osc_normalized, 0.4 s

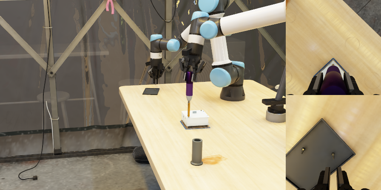R 480 -684 70, 0 0 -100, -88 -48 0, 10. L 470 32 258, 22 20 -96, 71 -70 1, 32. Camera 979 1712 656, -16 -95 -27, -99 17 -1

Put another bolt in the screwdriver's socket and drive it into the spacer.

[0.000, 0.000, 0.000, 0.000, 0.000, 0.000, 0.77, 0.000, 0.000, 0.000, 0.000, 0.000, 0.000, 0.49]
